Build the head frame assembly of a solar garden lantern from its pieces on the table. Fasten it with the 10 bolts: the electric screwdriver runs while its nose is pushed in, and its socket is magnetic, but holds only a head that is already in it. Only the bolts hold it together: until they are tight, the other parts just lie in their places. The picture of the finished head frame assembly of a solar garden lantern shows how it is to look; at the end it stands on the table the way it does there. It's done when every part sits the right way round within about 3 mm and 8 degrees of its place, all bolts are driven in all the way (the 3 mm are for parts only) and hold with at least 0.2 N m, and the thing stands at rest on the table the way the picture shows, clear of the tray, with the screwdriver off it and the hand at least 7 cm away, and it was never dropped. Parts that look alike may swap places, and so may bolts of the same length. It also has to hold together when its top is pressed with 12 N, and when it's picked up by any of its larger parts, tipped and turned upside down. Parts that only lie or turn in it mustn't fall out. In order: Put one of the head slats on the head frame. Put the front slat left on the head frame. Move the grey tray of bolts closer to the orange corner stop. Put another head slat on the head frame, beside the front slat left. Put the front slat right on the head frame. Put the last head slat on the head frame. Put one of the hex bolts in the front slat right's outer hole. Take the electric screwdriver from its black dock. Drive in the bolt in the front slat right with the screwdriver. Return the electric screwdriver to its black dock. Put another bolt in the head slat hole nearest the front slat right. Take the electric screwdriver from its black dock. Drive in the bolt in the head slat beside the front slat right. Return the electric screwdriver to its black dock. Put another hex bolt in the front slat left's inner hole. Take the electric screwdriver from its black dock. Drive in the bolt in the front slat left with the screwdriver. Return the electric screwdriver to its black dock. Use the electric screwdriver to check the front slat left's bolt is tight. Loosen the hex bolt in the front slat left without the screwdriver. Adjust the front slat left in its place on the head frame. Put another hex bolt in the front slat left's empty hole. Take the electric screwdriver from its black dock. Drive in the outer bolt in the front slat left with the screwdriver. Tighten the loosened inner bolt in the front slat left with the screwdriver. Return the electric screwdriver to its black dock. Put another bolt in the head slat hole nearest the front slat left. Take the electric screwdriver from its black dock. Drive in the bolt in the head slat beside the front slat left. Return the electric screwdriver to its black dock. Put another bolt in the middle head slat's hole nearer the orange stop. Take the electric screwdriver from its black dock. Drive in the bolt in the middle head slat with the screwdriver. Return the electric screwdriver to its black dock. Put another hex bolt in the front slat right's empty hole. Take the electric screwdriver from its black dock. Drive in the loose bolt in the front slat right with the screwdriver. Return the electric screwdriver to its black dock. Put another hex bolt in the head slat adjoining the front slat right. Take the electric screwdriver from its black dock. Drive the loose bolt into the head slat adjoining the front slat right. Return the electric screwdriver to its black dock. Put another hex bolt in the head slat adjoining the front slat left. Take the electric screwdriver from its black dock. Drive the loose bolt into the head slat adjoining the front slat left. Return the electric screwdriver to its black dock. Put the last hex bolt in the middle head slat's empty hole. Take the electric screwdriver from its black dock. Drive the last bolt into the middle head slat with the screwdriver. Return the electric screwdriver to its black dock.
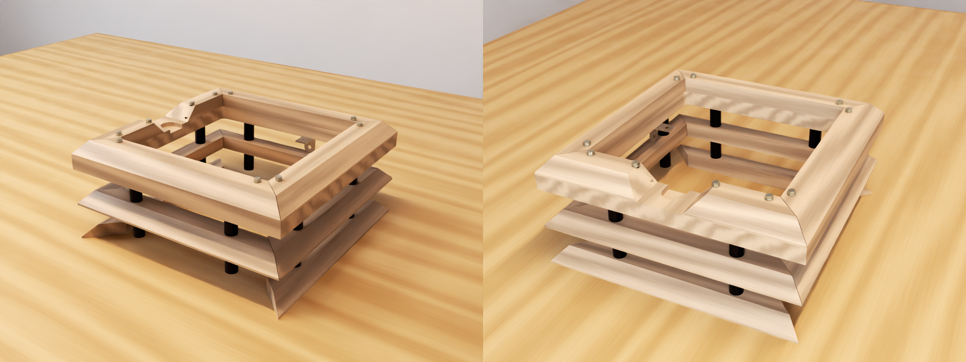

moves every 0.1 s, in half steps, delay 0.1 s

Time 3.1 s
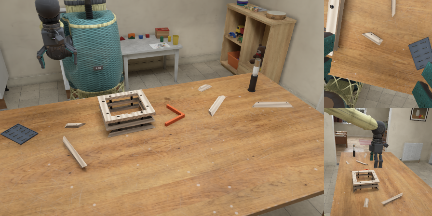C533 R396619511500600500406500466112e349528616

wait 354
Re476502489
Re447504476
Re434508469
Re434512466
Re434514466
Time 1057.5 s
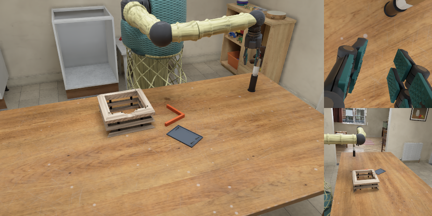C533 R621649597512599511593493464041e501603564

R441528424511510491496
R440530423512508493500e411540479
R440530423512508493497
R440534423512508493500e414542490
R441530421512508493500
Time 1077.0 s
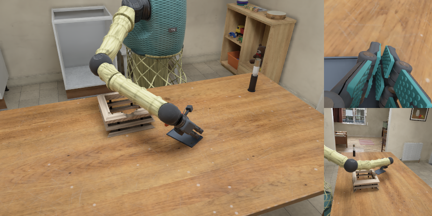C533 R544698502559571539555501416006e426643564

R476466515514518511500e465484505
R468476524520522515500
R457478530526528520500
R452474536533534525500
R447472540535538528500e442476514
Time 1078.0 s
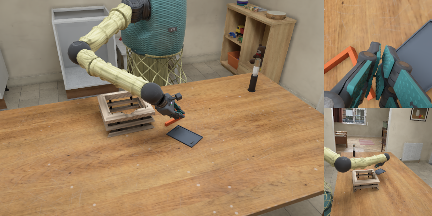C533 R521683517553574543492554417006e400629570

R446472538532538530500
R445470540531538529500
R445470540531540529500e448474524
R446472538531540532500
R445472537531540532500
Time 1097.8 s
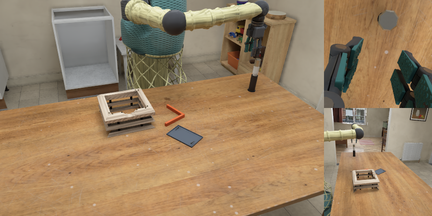C533 R630642619502600504535503407053e518591572

R543500514496482501500
R534512511496486501500
R525528508497488500500e525514515
R511548507
R501562502e500534497
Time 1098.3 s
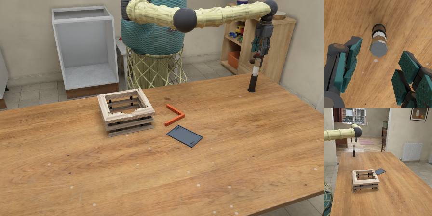C533 R641644623500600500551500414056e529591580

R499568498
R499570498500500500503e500540497
R500568500
R500562500499500498493e500534500
R498550501
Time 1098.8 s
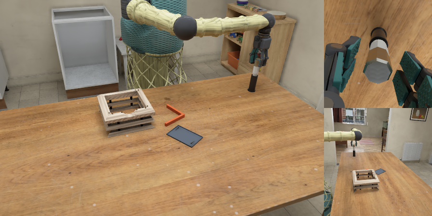C533 R642661623499600500552501414058e530600579

R500534500500500500491
R500524500
R501512502
R500504500e499510498
hold
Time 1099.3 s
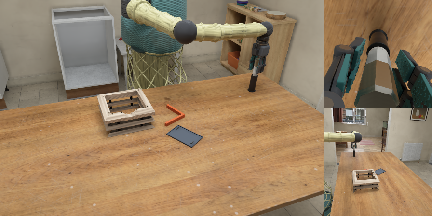C533 R642671623500600500552500414047e530605580

hold
hold
hold
hold
R500502500500500500460
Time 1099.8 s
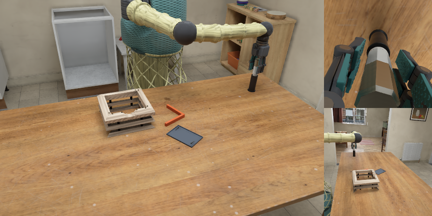C533 R642671623500600500552500414047e530606580

R500500500500500500460
R500500500500500500460
R500500500500500500468
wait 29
R500496500
R500488500
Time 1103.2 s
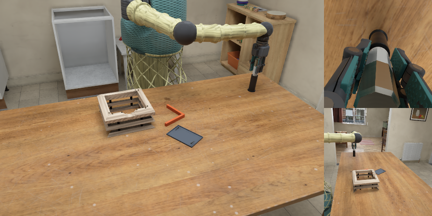C533 R642671622500600500552500414032e530606580

R498474501
R498456501e499480498
R498438501
R498422501e499460498
R500412503
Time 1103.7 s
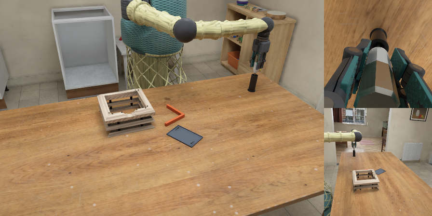C533 R641662622500600500552500414032e529601579

R501410504e501454504
R498416504
R487424497500502500500e490464498
R474436490500504500500
R453464487500506500500e460484476
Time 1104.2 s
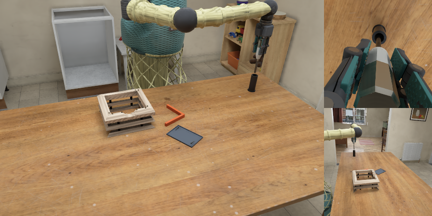C533 R640639623500600500551500414032e527588579

R436480478500508500500
R422492470501510502500e429500457
R413494465501512502500
R405500466501514502500e411506454
R401500467500514500500
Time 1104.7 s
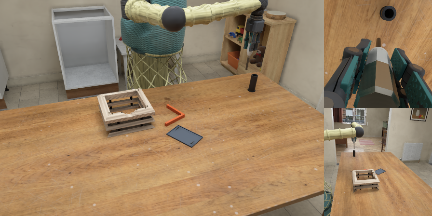C533 R623635617500600500544500410032e512586570

R400498468500514500500e405504461
R401496470501512502500
R401498470501512502500e402506471
R402498468501514502500
R402498468501514502500e400508478
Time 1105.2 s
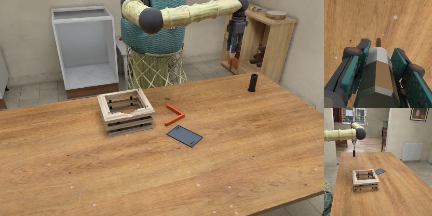C533 R597635608501600500533499406032e486587560

R402494468501512502500
R401498467501512502500e393506486
R400500465501514502500
R400500462501514502500e388508495
R401500464501514502500
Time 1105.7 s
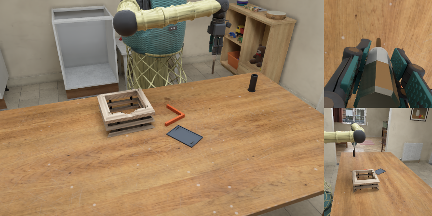C533 R570635599501600501521500402032e458588556

R401502467501514502500e387510507
R401500470501512502500
R400498468501512502500e386510518
R398492467500514500500
R397494465500514500500e383508530
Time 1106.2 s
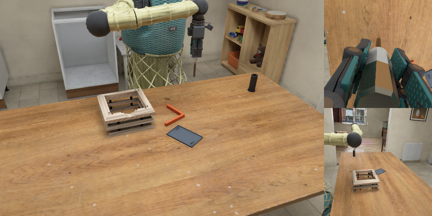C533 R544635590501600501509501400032e428590558

R397492465501512502500
R398498467501512502500e391510540
R402500468501514502500
R404498467501514502500e399510551
R402496468500514503500
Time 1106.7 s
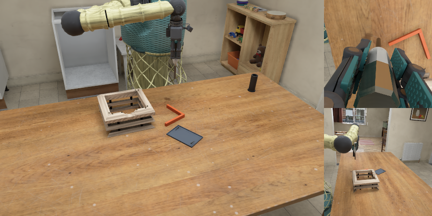C533 R516634581502600502497502400032e397592568

R402492468498512501500
R404492470500512500500e407508563
R405496471501512502500
R408498469501512502500
R418498471500512500500
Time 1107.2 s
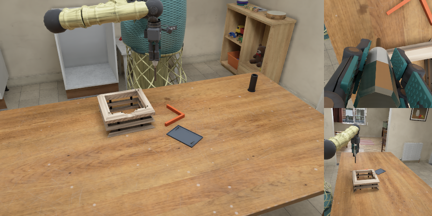C533 R490633573502600502485502401032e371595585

R427500477500510500500
R440502479500508503500
R455508482500506503500e470514532
R474520490498504501500
R487524497500502500500
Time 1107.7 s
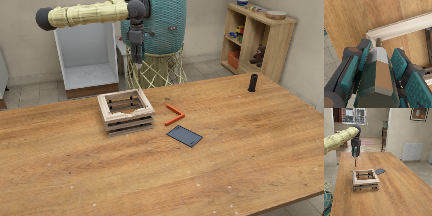C533 R472635566502600502477503403032e357597599

R497518500
R500512500
hold
hold
hold
